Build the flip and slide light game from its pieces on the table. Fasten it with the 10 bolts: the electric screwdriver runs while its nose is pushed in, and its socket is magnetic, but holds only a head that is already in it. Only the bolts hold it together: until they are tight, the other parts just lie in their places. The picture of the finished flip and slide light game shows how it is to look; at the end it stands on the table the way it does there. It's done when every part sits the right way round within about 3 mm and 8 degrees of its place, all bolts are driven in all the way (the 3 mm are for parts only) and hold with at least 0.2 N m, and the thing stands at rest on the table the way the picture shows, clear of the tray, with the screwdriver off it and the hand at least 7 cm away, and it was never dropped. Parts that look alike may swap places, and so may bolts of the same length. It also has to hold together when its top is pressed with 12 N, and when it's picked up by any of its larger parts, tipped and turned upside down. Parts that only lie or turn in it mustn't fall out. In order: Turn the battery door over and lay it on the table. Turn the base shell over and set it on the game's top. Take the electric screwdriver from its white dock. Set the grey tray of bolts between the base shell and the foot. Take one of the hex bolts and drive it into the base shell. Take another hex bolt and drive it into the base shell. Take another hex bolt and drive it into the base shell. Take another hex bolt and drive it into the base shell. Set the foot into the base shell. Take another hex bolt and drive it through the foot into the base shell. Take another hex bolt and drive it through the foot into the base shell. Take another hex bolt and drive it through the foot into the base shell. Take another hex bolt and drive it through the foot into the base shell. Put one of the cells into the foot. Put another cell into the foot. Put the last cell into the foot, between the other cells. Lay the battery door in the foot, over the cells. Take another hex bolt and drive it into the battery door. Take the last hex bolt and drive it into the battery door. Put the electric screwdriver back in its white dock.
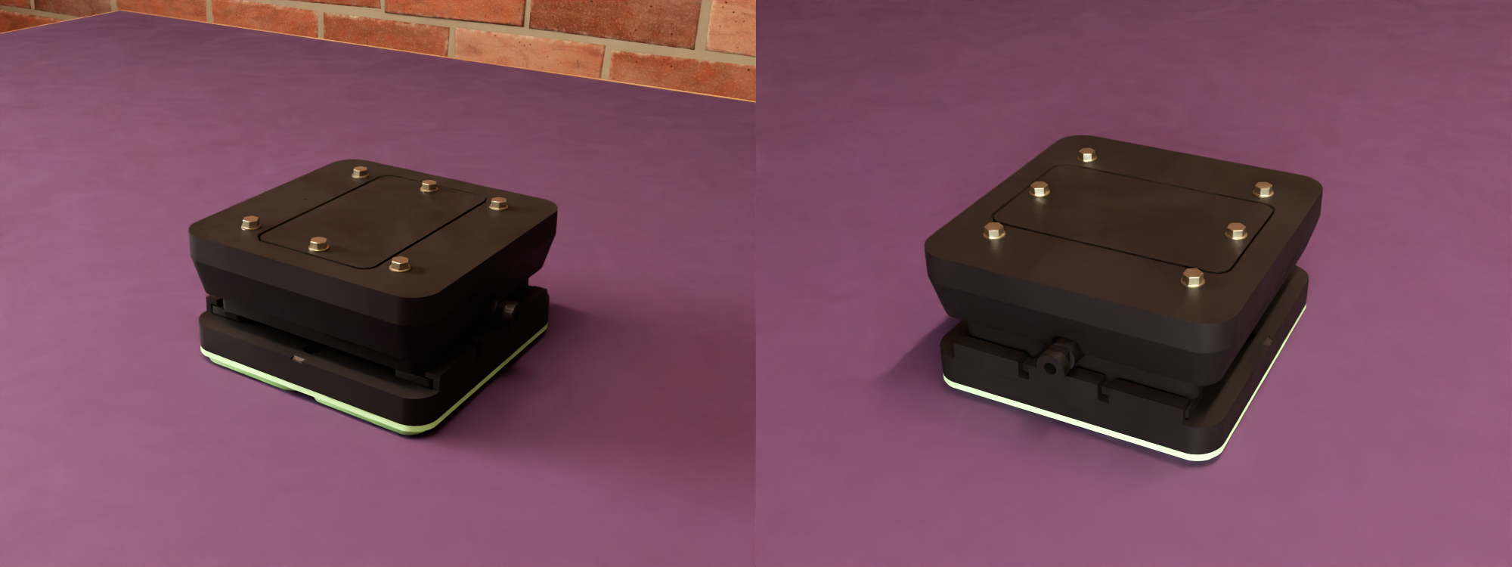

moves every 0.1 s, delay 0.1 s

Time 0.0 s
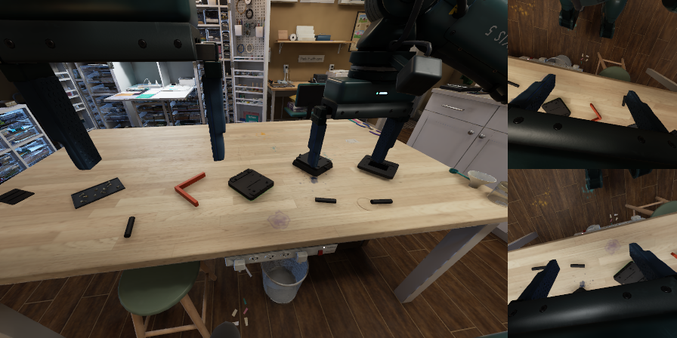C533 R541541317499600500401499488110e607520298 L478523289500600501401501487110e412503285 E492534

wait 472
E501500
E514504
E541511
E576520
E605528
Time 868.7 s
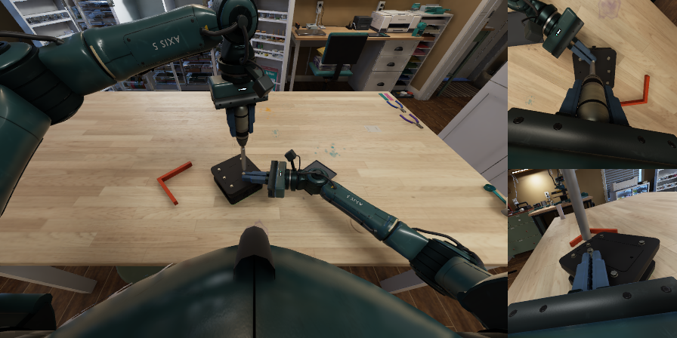C548 R494609343402511518519501598004e595597274 L495568341500600501406500467033e428526312 E500548

hold
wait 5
L500500501
L500502501
L499504501
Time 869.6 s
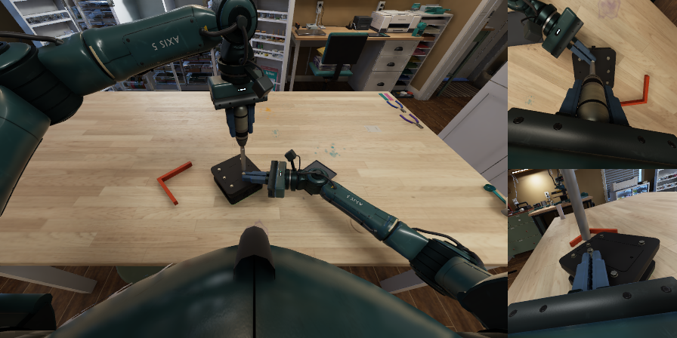C548 R494609343402511518519501598004e595597274 L495568341500600501406500467033e428527312 E500548

L498507501
L498508502
L498508501
L499507501
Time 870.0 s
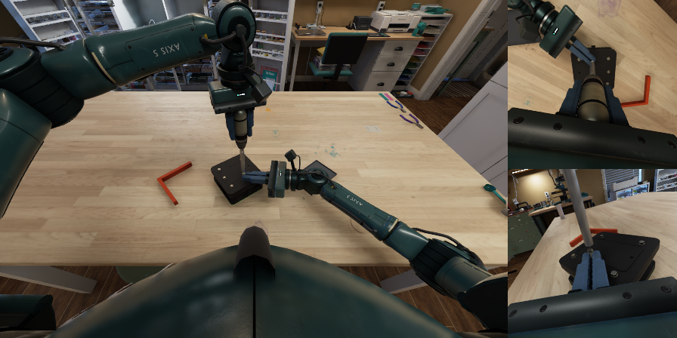C548 R494609343402511518519501598004e595597274 L494571342500600501406500467033e427528312 E500548

L500506500
L500505500
L500507500
L500507501
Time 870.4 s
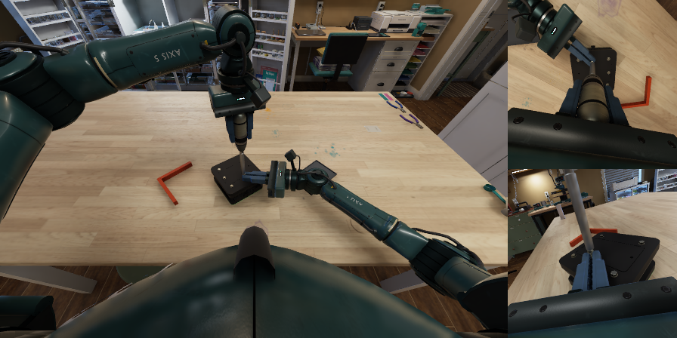C548 R494609343402511518519501598004e595597274 L494573342500600501406500467033e427529312 E500548

L500507501
R501506501499501498509
hold
hold
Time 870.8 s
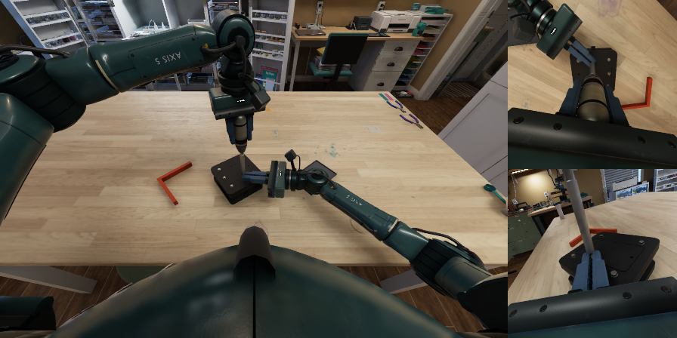C548 R494609343402511519519501598004e595597274 L494574342500600501406501467033e426530312 E500548

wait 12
R501505500500500498490
R501504501
R501503501 L500502501
R501501501 L500501500
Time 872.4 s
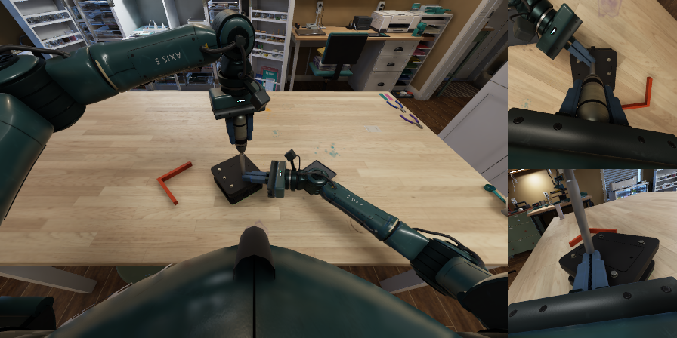C548 R494608343402511519519501598002e595596274 L494574342500600500406501467033e426530312 E500548

R501500500500500499514 L500501500
R501499500500500499512 L500500500
R501498499e505499503
R500498500 Le500498499
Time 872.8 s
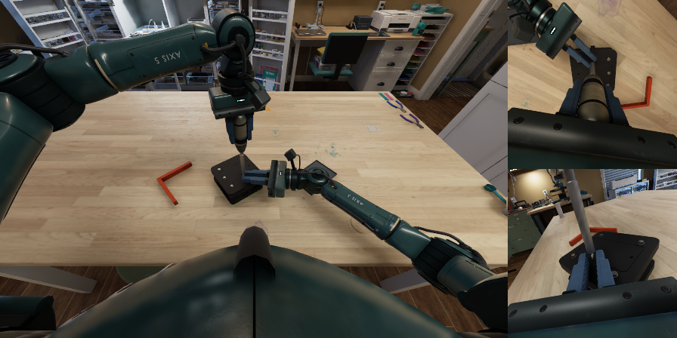C548 R494608343403513519519501598014e596596274 L494573341500600501406500466033e426529312 E500548

R500498500 L501498500
L500496501
R501499500 L500494500
R503499501 L501488501
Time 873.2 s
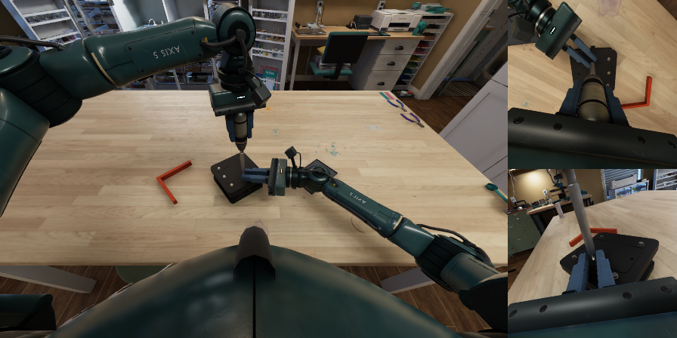C548 R494606343403513519519501598014e597594275 L494572341500600501406500467033e427527312 E500548

R508496500 L502485506
R514492498 L503486512
R518487496500500500493 L504493520
R520481494 L507500526
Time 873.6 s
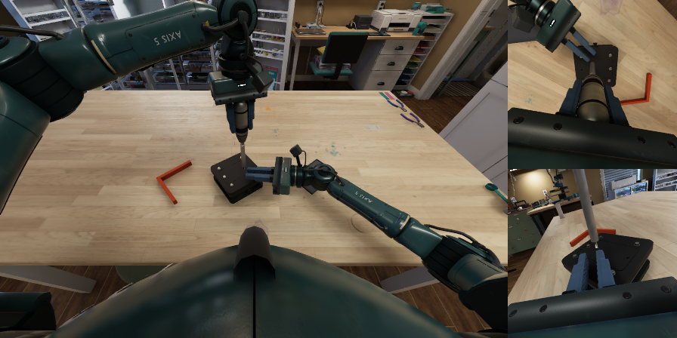C548 R498604343403513519519501598014e600593274 L495567345500600501406500466033e429525312 E500548

R517479494 L507507527
R512481495 L506511521
R505486496 L503511513
R501492497 L501508506
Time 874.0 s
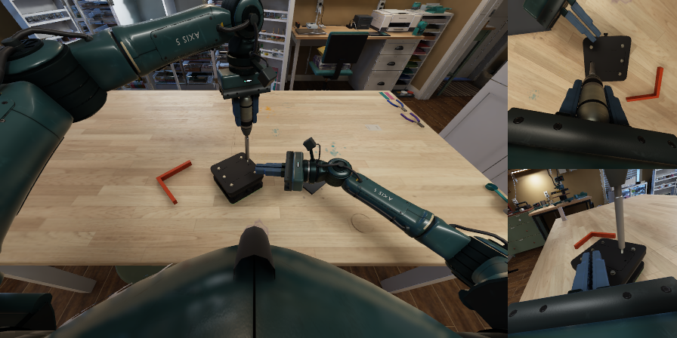C548 R505596340403513519519501598004e607589272 L497570354500600500406500466033e436526313 E500548

L500505501
L499502500
R500500500
hold
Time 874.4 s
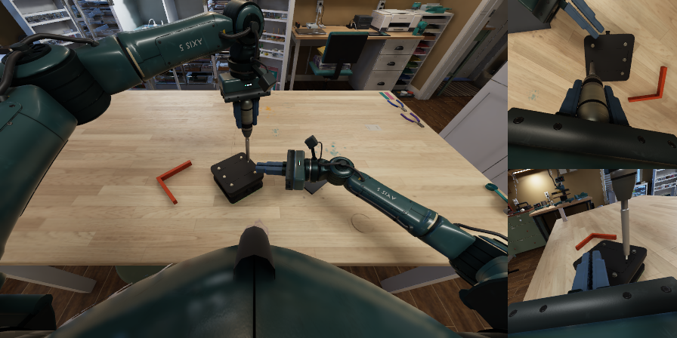C548 R505595340403513519519501598004e608588272 L497572355500600501406500467033e437527314 E500548

hold
hold
hold
hold
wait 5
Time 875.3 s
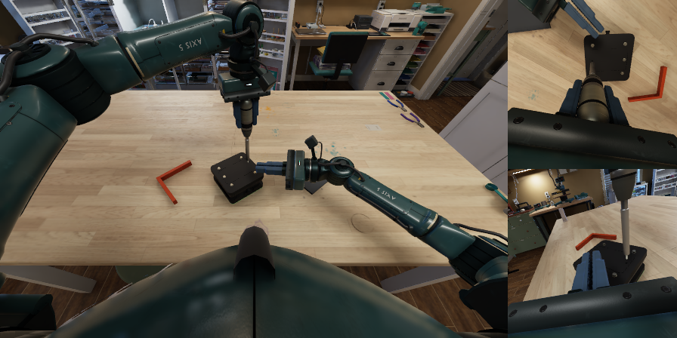C548 R505595340403513519519501598004e608588272 L497572355500600501406500467033e437527314 E500548

hold
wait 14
R496501501 L500500500
R492504502 L500502500
R484508503 L501504499
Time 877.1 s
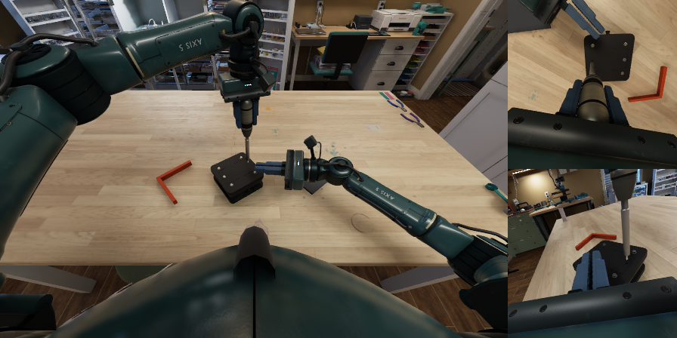C548 R504595340403513519519501598004e607588272 L497572355500600501406500467033e437527314 E500548

R479513504 L501505498
R477517504 L501505498
R480519504 L500504499
R486518502 L500502500
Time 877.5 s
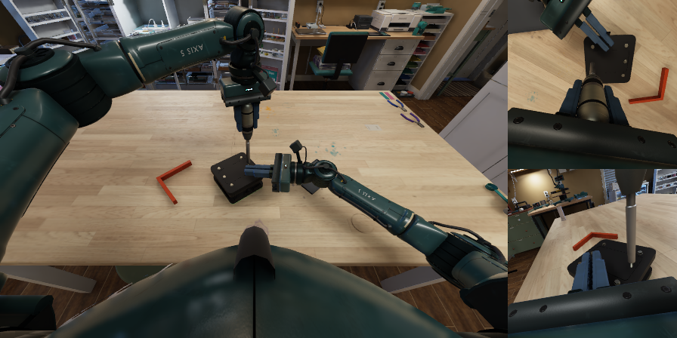C548 R495601342403513519519501598004e601592275 L498574355500600501406500467033e436528314 E500548

R492515501 L500501500
R497512500
R500509501
R501507500
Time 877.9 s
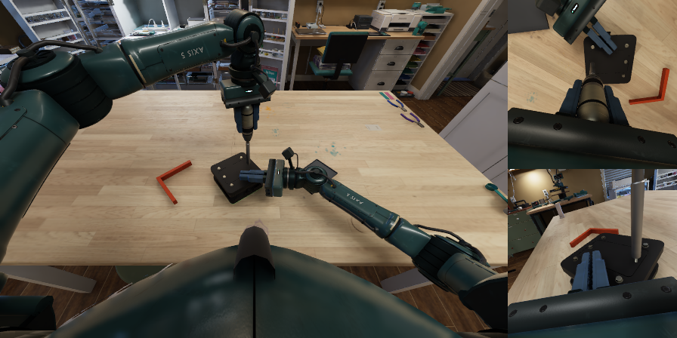C548 R492607342403513519519501598004e596595275 L498575355500600501406500467033e436529314 E500548

R501506500
hold
hold
hold
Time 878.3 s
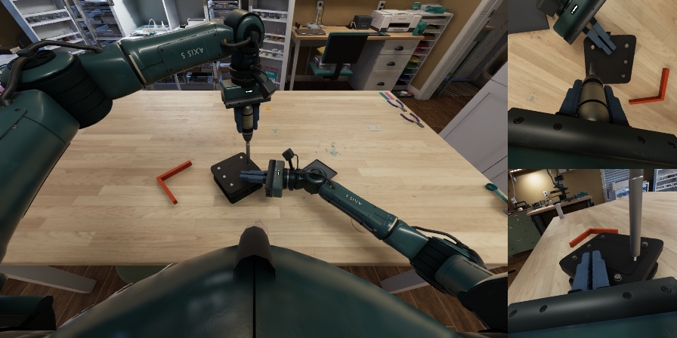C548 R492607343402511519519501598004e595596275 L498575355500600501406500467033e436529314 E500548

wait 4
L500501501
L500503501
L500506500
L500507500
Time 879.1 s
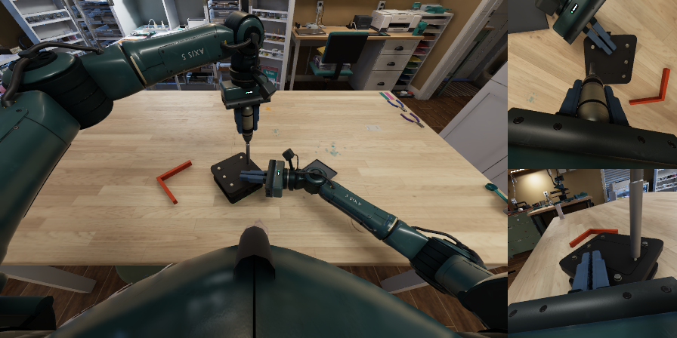C548 R492607343402511519519501598004e595596274 L498576355500600501406500467033e436529314 E500548

L500508500
R500506500499500499500 L500508501
hold
L500507500
